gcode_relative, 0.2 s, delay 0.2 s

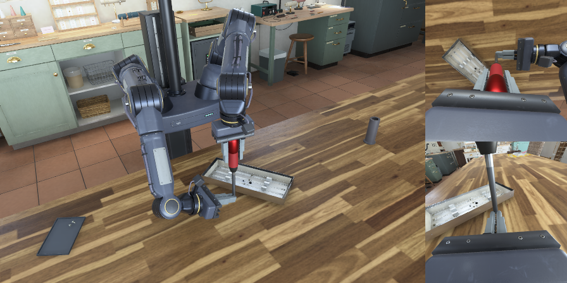R 583 -72 59, -1 95 -31, 100 1 0, 2. L 581 -61 217, -4 0 -100, -16 -99 0, 35. Base. Camera 1233 -435 742, -76 37 -53, 46 89 -6

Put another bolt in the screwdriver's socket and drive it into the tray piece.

T1 G91 G1 X0.0 Y0.0 Z0.0 A0.0 B0.0 C0.0 S13.8
T2 G91 G1 X0.0 Y0.0 Z0.0 A0.0 B0.0 C0.0 S25.0
